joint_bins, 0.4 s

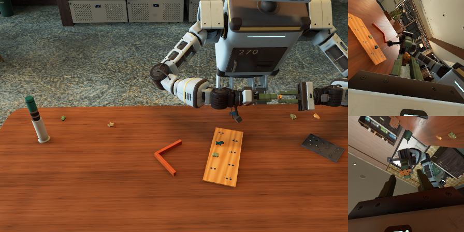R joints 78 46 -60 109 -36 37 -125, 469 -32 194, 0 100 0, -71 0 -71, 56. L joints 73 41 -54 109 -48 37 -25, 467 11 196, 0 -100 0, -70 0 71, 21. Torso joints 364. Base. Camera 1445 -440 893, -78 1 -63, 2 100 0

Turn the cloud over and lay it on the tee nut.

132 124 122 126 129 126 126 107 127 128 128 128 128 128 127 34 129 128 128 128
